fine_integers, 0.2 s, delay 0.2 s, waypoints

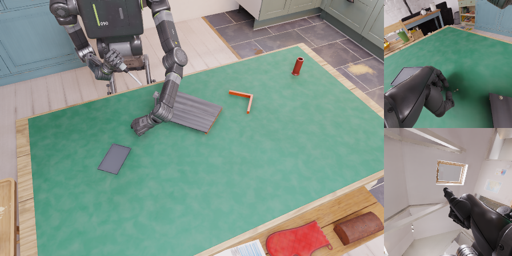R 264 36 1097, -20 75 63, 88 -14 45, 0, tips 64 96 80, 22 38 69, 5 37 69, -11 34 67, -28 42 72. L 494 83 778, -35 0 -94, -2 100 0, 4, tips 18 -33 106, 18 -61 108, 7 -43 75, -10 -40 66, -22 -39 59. Base. Camera 1406 170 1826, -64 11 -76, 16 99 1
26409,3597,109659,-3413,-9688,-17839,0,6385,9580,7971,2171,3819,6895,494,3712,6938,-1109,3404,6673,-2819,4208,7166,49363,8263,77783,267,-27880,9,350,1756,-3348,10599,1821,-6076,10801,657,-4320,7451,-981,-4017,6574,-2163,-3930,5938,0,0,0

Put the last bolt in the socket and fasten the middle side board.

26373,3656,109693,-3411,-9673,-17827,0,6396,9578,7969,2174,4033,6479,498,4029,6386,-1123,3627,6219,-2845,4309,7026,48970,8303,77581,268,-27881,9,336,1745,-3394,10644,1756,-6019,10794,655,-4319,7459,-990,-4037,6569,-2150,-3931,5948,-9,-12,-4
